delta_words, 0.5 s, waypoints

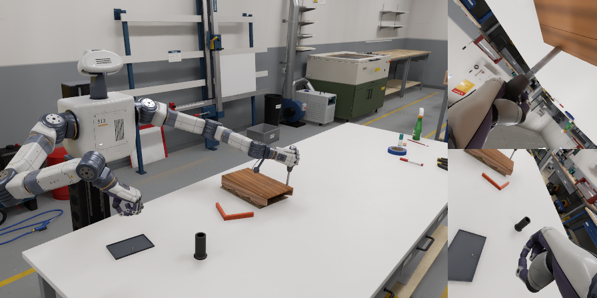R -290 633 1118, 0 100 -1, 95 0 30, 0, tips 18 41 106, 19 53 107, 6 43 70, -10 41 62, -21 40 56. L 361 630 1709, 66 12 74, -71 -24 67, 0, tips 35 -64 103, 20 -39 66, 5 -38 66, -9 -32 64, -22 -30 63. Base. Camera 815, 1 33 94, 100 -3 0

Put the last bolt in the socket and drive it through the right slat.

R left 1 tipaway 0t499500500i500499499m500500500r500500500l501500499 L up 6 tipaway 0t500499500i500494493m499492494r498490492l499489485 B500500500
